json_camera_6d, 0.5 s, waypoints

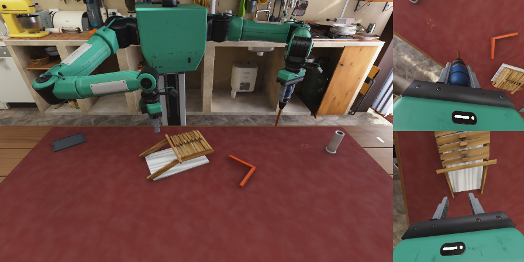R -176 -21 872, -1 80 60, 43 54 -72, 51. L 381 -147 899, -2 80 60, -86 30 -42, 36. Base. Camera 700, 1 -80 -60
{"right": {"position": [-0.176, -0.021, 0.872], "rotation": [0.903, -0.249, 0.349, 0.429, 0.544, -0.721], "gripper": 0.051}, "left": {"position": [0.381, -0.147, 0.899], "rotation": [0.517, 0.522, -0.678, -0.856, 0.300, -0.421], "gripper": 0.036}, "base": [0.000, 0.000, 0.000]}

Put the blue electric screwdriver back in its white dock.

{"right": {"position": [-0.176, -0.021, 0.872], "rotation": [0.903, -0.250, 0.348, 0.429, 0.545, -0.721], "gripper": 0.051}, "left": {"position": [0.575, -0.141, 0.883], "rotation": [0.518, 0.521, -0.678, -0.855, 0.300, -0.422], "gripper": 0.026}, "base": [0.000, 0.000, 0.000]}
